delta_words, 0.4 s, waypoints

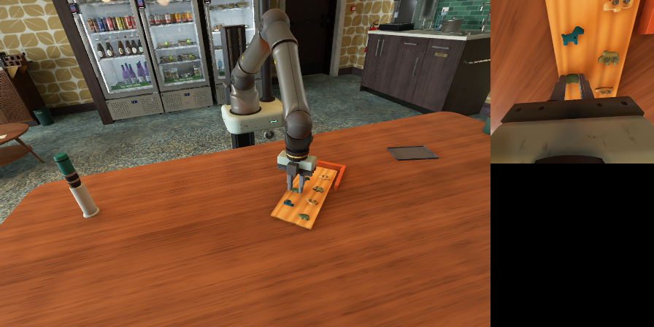R 128 502 638, -1 100 0, 87 0 -50, 25. Base. Camera 522, -4 53 85, 100 8 0

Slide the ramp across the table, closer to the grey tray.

R right 9 down 1 away 1 cw 1 close 8 B500500500
